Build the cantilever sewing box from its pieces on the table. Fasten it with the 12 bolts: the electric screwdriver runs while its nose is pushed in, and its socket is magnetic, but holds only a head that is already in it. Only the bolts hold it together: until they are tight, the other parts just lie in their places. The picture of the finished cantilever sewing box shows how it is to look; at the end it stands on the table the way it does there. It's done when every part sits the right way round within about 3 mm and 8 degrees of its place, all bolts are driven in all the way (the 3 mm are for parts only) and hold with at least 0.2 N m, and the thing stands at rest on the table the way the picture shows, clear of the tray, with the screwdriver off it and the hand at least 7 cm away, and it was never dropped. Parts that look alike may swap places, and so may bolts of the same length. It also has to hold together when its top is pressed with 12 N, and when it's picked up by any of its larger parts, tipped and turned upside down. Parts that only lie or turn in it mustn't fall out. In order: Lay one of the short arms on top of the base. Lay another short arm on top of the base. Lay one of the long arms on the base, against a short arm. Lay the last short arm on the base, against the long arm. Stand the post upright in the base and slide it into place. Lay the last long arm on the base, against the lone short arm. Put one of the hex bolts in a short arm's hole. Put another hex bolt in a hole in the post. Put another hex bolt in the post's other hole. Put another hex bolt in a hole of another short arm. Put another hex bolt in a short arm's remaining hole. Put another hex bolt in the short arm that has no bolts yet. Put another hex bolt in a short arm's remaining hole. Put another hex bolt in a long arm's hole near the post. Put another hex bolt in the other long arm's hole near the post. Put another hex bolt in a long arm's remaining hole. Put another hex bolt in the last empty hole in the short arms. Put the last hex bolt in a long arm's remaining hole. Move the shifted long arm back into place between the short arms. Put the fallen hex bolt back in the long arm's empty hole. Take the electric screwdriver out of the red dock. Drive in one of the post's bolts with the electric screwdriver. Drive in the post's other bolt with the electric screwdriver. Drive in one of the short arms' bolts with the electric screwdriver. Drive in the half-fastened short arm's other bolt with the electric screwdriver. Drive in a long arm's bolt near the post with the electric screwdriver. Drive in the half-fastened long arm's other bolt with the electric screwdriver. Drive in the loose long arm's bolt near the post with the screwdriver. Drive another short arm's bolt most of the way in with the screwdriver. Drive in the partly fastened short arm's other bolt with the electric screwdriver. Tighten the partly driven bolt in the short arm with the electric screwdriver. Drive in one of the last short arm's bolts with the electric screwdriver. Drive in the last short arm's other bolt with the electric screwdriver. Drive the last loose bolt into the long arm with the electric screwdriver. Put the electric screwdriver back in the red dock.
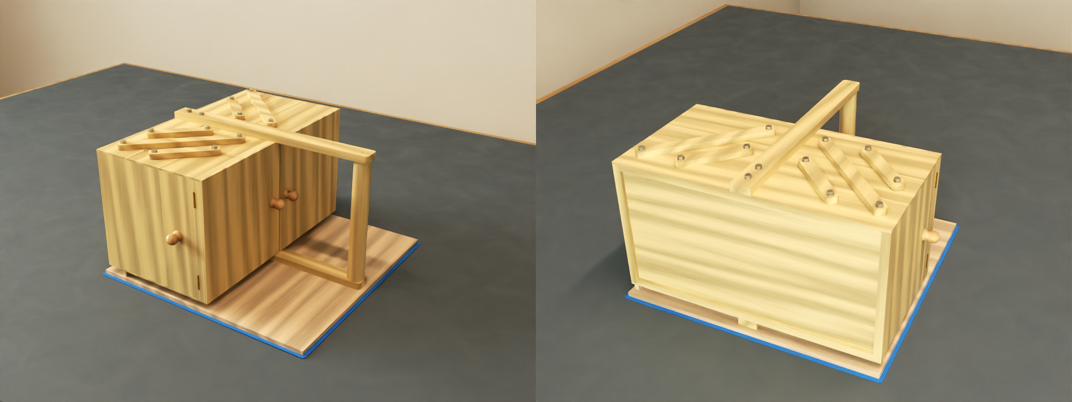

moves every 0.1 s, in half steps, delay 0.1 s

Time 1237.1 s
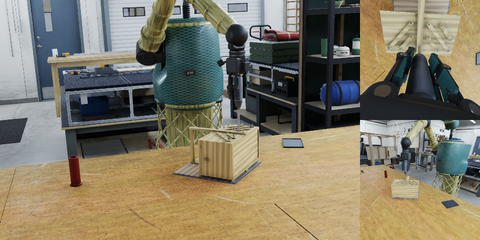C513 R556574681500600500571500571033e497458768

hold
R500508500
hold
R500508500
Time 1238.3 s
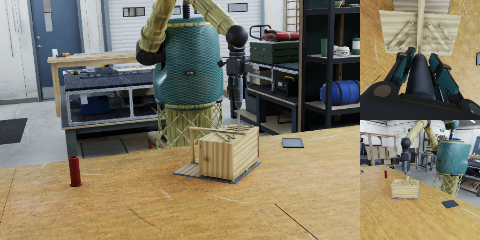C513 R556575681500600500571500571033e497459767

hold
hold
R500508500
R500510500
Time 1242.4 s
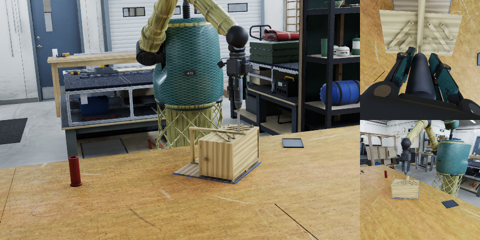C513 R557576681500600500571501571032e499459768

R494484499
R483480494
R474484486e477498491
R468494484
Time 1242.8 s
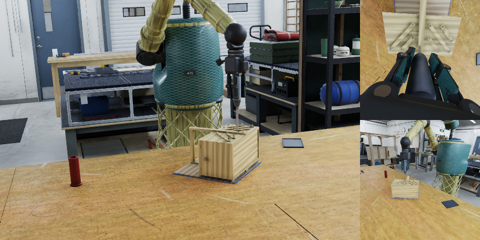C513 R554573680500600500571500571032e495458767

R466500481
R472500484
R483500492
R492498497
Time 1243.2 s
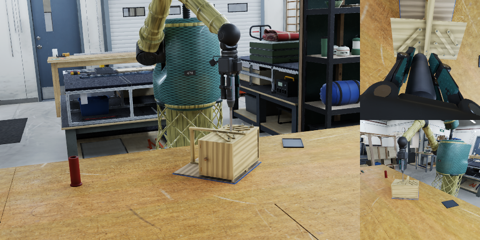C513 R548573676500600501571500571032e490458765

hold
hold
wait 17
R500498502
R495496505
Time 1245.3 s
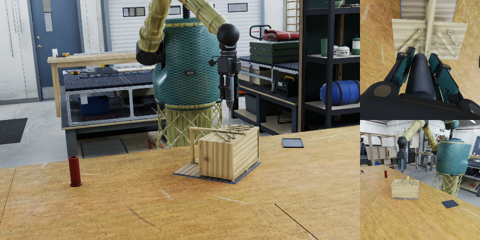C513 R547573676500600500571500571032e490458765

R491494509
R488494513
R488496513
R493498507
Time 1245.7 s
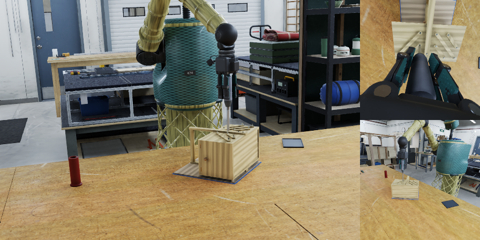C513 R545573678500600500571500571032e489456766

R497500504
R500500502
hold
R500498502
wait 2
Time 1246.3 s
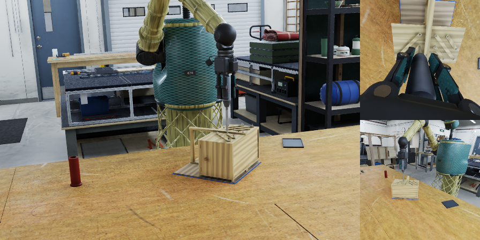C513 R545573679500600500571500571032e488456767

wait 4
R500498500
R500500500
hold
R500500500
R500500502
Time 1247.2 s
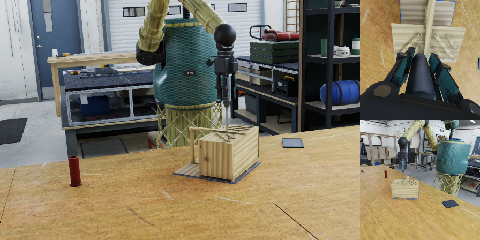C513 R545574679500600500571500571032e488456766

R502502502
hold
R500502498
R500500498
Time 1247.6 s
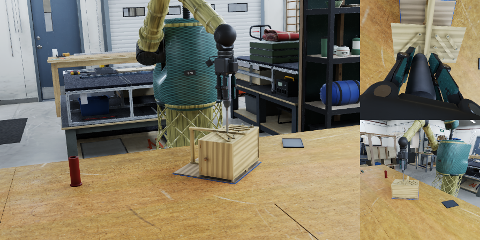C513 R545574679500600500571500571032e488456766

R502500500
hold
R502500500
hold
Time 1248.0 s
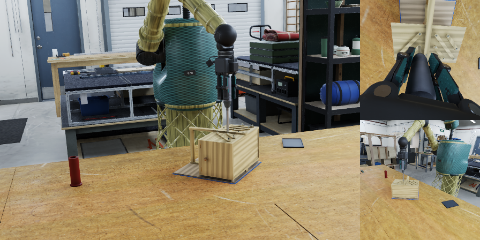C513 R545574679500600500571500571032e489456766

R498500500
hold
R498500500
hold
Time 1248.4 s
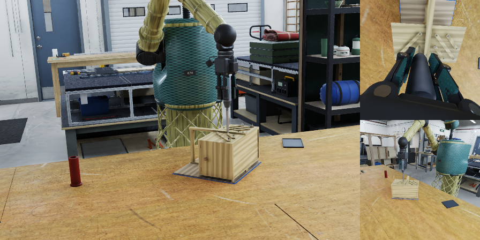C513 R545574678500600500571500571032e488456766

R502500498
hold
R504500501
R504500503
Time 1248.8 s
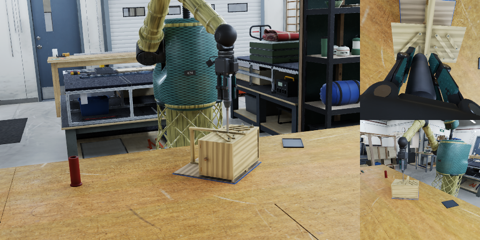C513 R545574678500600500571500571032e489456766

R501500504
hold
R498500502
R496500501
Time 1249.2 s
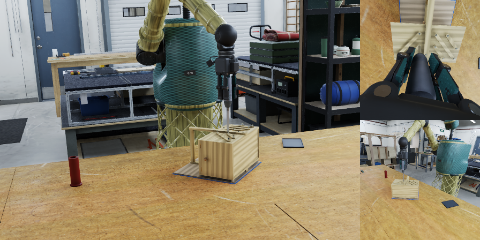C513 R546574679500600500571500571032e489456766

R496500499
hold
R500500498
hold
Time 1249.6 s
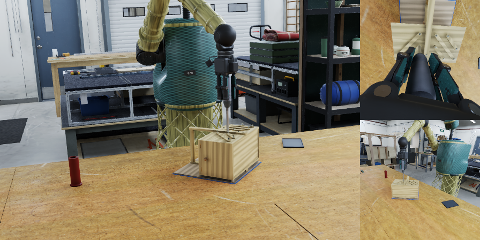C513 R545574679500600500571500571032e488456766

hold
hold
hold
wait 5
Re525496511
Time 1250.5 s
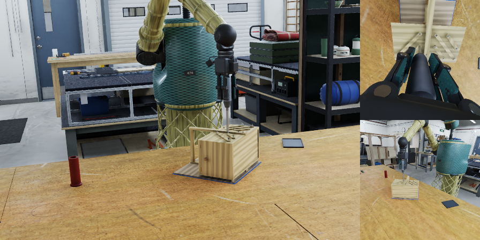C513 R545574678500600500571500571032e488456766

hold
R502500502
hold
hold
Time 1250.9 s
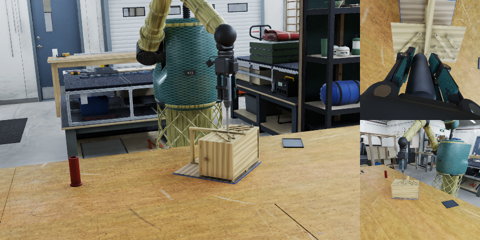C513 R545574678500600500571500571032e491456768

R500498498
R502500498
R504500499
R506500501
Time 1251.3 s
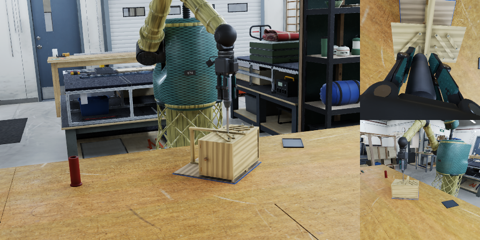C513 R545574678500600501571500571032e491456767

R504500503
R501500504
R499498504
R497500504
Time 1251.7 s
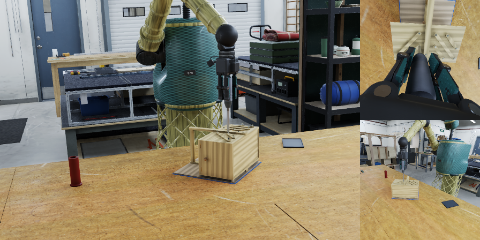C513 R546574679499600500571500571032e492456768

R496500501
R494500501
R492500499
R494500499
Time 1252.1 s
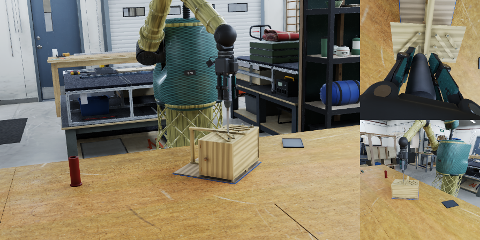C513 R545574679500600500571500571032e491455768

R496498497
R498498498
R501498496
R503500496
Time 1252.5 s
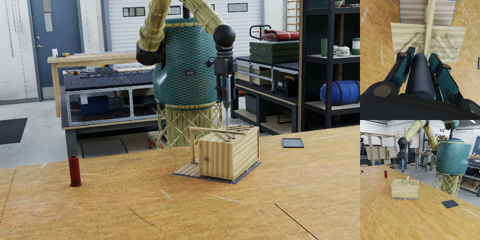C513 R544574678501600500571499571032e490456767

R504502499
R506502501
R506502503
R504502503
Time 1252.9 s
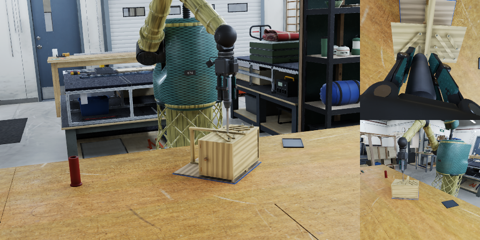C513 R545574678500600501571500571032e491456767

R502500502
R501500504
R500500502
R498500502
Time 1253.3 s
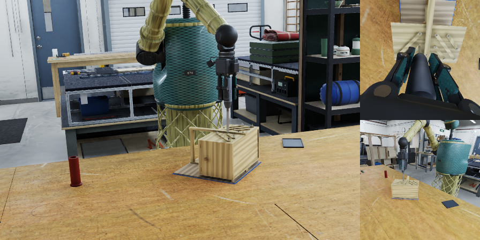C513 R546574678499600500571501571032e492456768

hold
R498500500
hold
hold
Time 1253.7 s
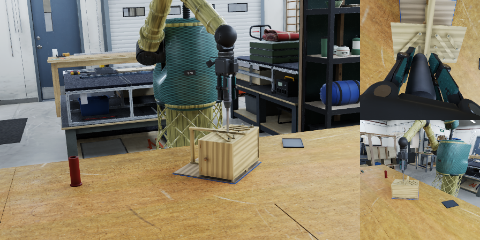C513 R545574678500600500571500571032e492456768

hold
hold
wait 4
Re510500503
hold
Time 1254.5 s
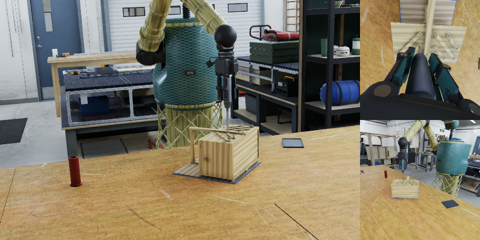C513 R545574678500600500571500571032e491456767

hold
hold
hold
R500504500
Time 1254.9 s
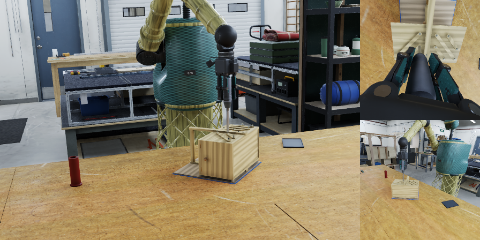C513 R545574678500600500571500571032e493456768

R500506500
hold
R500506500
R500508502
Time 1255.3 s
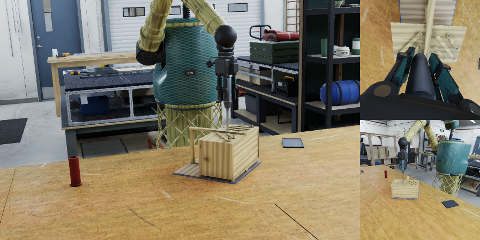C513 R545575678500600500571500571032e493456768

hold
R500506500
R500508500
hold
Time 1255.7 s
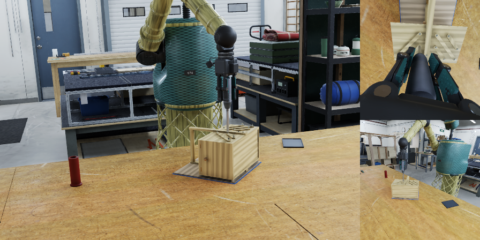C513 R545575679500600500571500571032e493456768

hold
hold
R500508500
hold
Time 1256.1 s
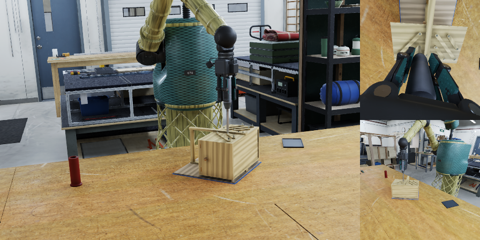C513 R545575679500600500571500571032e493456768

R500508500
hold
R500508500
hold
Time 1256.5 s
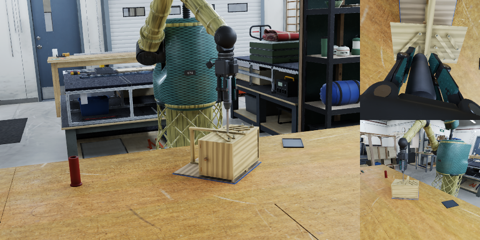C513 R545575678500600500571500571032e493456768

R500510500
hold
hold
hold
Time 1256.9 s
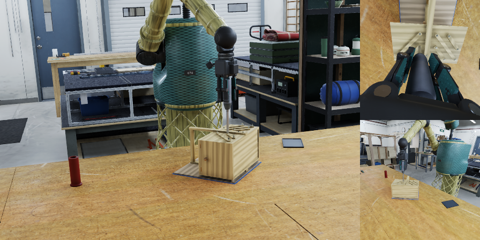C513 R545576678500600500571500571032e493456767

hold
hold
hold
R500510500
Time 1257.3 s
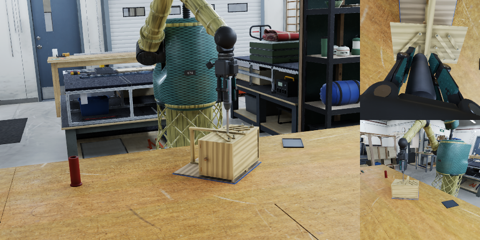C513 R545576678500600500571500571032e493456767

hold
hold
hold
hold
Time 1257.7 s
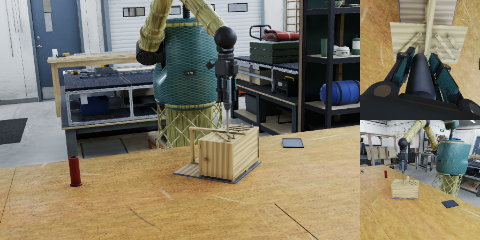C513 R545576678500600500571500571032e493456767

hold
hold
R500510502
hold
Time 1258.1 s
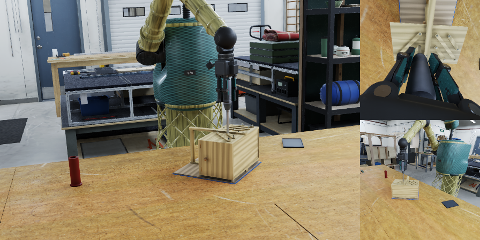C513 R545576678500600500571500571032e493456767

hold
hold
hold
hold
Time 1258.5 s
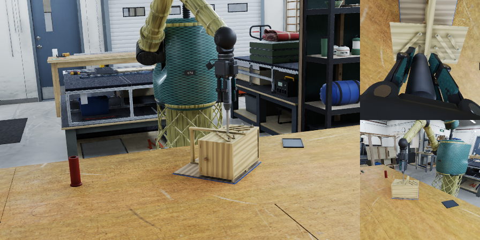C513 R545576679500600500571500571032e493456767

R500510500
hold
R500508500
hold
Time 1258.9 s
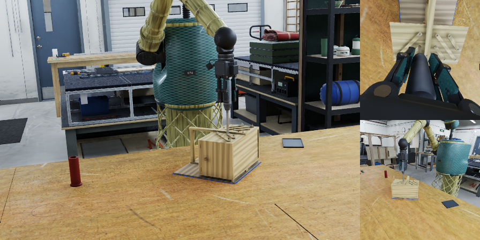C513 R545577678500600500571500571032e493456767

hold
hold
R500508500
hold
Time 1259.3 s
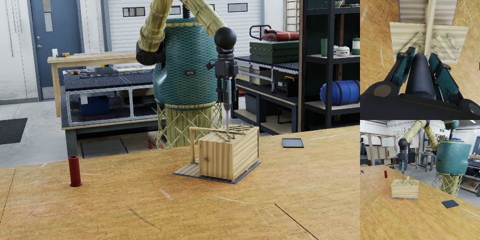C513 R545577678500600500571500571032e493456767

hold
hold
hold
hold
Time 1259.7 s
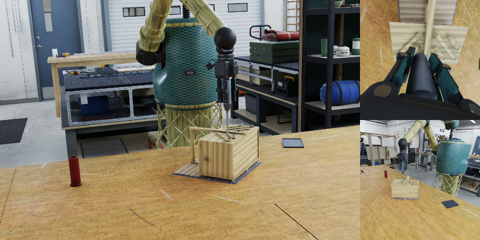C513 R545577678500600500571500571032e493457767

R500508500
hold
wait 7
R500504500
R500498500
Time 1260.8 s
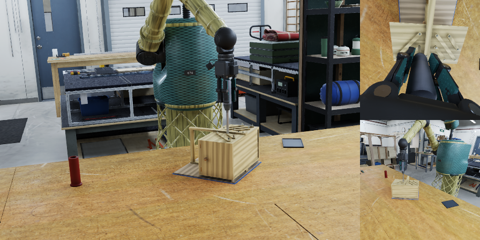C513 R545577678500600500571500571032e493457767

R498490500
R500484498
R504480488
R510478473
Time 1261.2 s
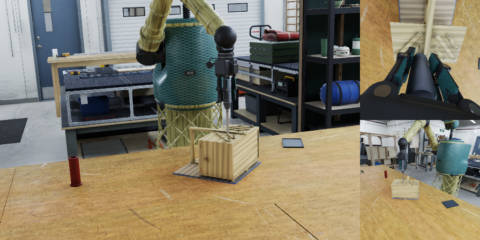C513 R545575678500600501571499571032e492456768

R516488458
R519496444
R520500442e495552459
R517500450
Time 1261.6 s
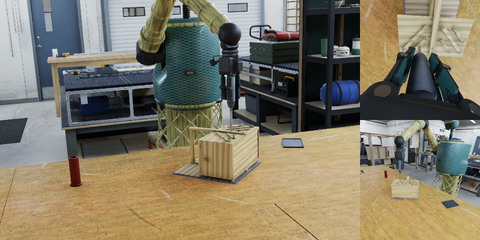C513 R549573668499600501571500571032e494462763

R511500463
R509498479
hold
hold
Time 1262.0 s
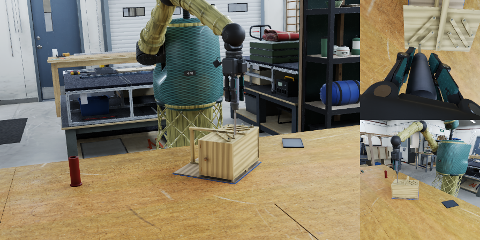C513 R551573661500600500571500571032e494470758

hold
R500498500
hold
hold
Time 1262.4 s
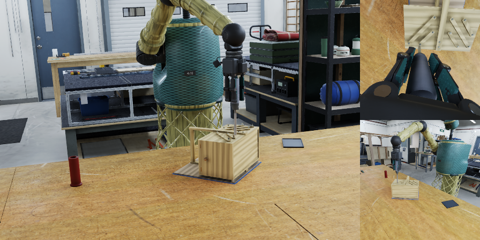C513 R551573661500600500571500571032e494470758

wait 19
R498498502
R496498503
R493498507
R493498509
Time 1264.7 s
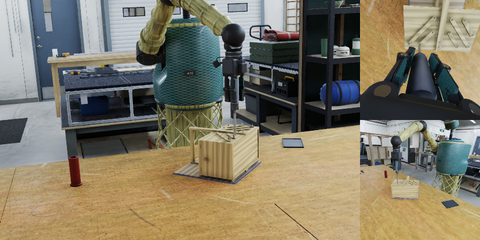C513 R550573661500600500571500571032e494470758

R495500507
R497500504
R500500502
hold
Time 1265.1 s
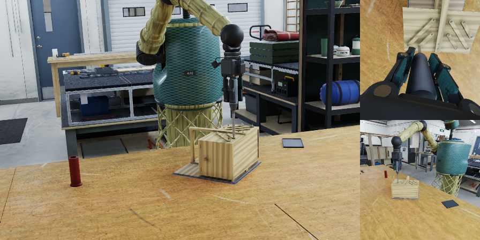C513 R549574663500600500571500571032e494469758

hold
R500498500
hold
hold
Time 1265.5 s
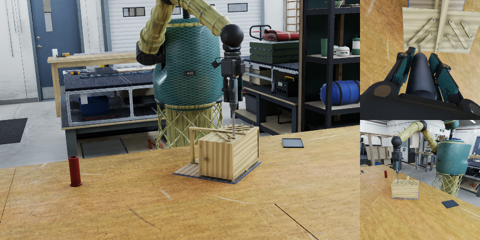C513 R550574663500600500571500571032e493469758

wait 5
R500500500
hold
hold
R500502500
hold
hold
R502500500
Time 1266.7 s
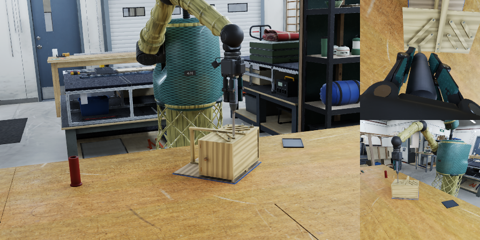C513 R549574663500600500571500571032e493469758

R502500502
hold
R498500502
hold
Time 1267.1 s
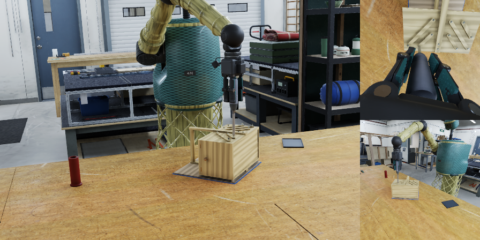C513 R550574663500600500571500571032e494469758

R496500499
hold
R498496498
R500498498
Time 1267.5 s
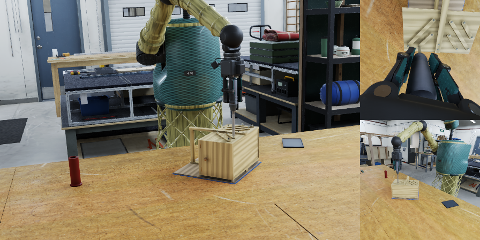C513 R549574663500600500571500571032e493469758

R502500498
R502502498
R502502500
R502502502
